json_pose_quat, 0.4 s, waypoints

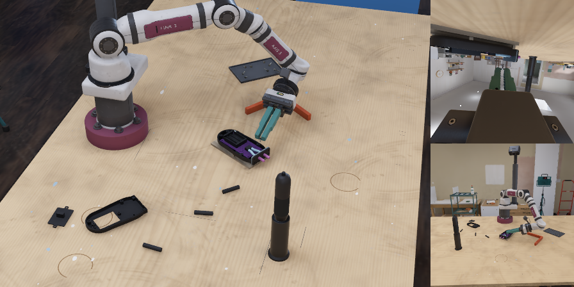R 402 2 63, -19 -94 -29, 98 -20 -2, 6. Camera 686 -1460 1160, -21 77 -60, 96 26 -1
{"arm": {"position": [0.402, 0.002, 0.063], "rotation": [0.372, 0.618, 0.514, -0.464], "gripper": 0.006}}

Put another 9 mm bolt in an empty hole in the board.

{"arm": {"position": [0.403, -0.002, 0.046], "rotation": [0.379, 0.619, 0.506, -0.465], "gripper": 0.000}}
